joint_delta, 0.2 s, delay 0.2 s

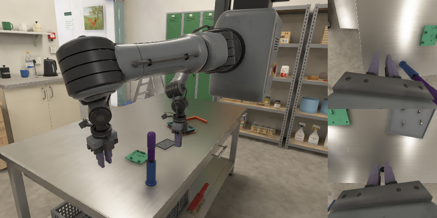R joints 80 17 -119 116 -65 -22 -4, 290 -74 71, 0 -1 -100, 19 -98 1, 16. L joints 77 76 -100 119 -60 -11 -61, 382 341 142, 13 -16 -98, -17 -98 13, 20. Torso joints 463. Base. Camera -153 820 561, 49 -82 -29, -85 -52 3

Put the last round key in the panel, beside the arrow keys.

R554644446515566523224497 L502500501501497501502500 T498
